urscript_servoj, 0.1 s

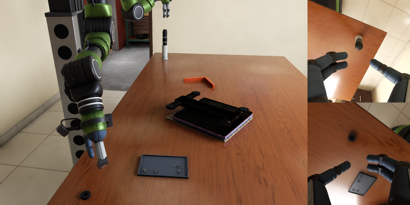R joints 86 7 83 16 -54 153, 139 -700 85, -2 2 -100, -44 90 3, 34, tips 0 -26 129, 12 25 131, -12 25 131. L joints 49 11 113 -27 -93 -143, 344 603 293, 0 0 -100, -9 100 0, 47, tips 0 33 129, 12 -31 130, -12 -31 130. Torso joints 738. Base. Camera 302 -1240 511, -2 90 -42, 100 2 -2
servoj([1.4970, 0.1137, 1.4456, 0.2863, -0.9415, 2.6667]) # right
rq_move(187) # right
set_thumb([0.000, -0.026, 0.129]) # right
set_index([0.012, 0.025, 0.131]) # right
set_middle([-0.012, 0.025, 0.131]) # right
servoj([0.8607, 0.1879, 1.9668, -0.4790, -1.6192, -2.5019]) # left
rq_move(161) # left
set_thumb([0.000, 0.033, 0.129]) # left
set_index([0.012, -0.031, 0.130]) # left
set_middle([-0.012, -0.031, 0.130]) # left
set_torso([0.738])
set_base([0.000, 0.000, 0.0000])

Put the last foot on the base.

servoj([1.5646, 0.1977, 1.2996, 0.2722, -0.8935, 2.6759]) # right
rq_move(186) # right
set_index([0.012, 0.025, 0.130]) # right
rq_move(160) # left
set_base([0.000, 0.000, -0.0001])
